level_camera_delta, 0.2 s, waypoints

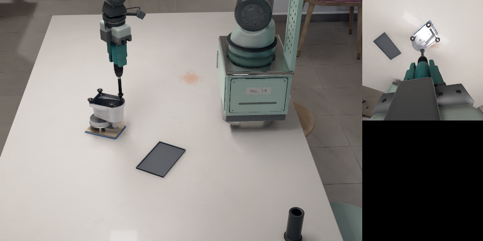R -202 835 1524, 0 100 -2, -67 2 74, 35. Camera 1091, 0 57 82, 100 1 0

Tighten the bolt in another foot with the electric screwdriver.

R500504500500500500465
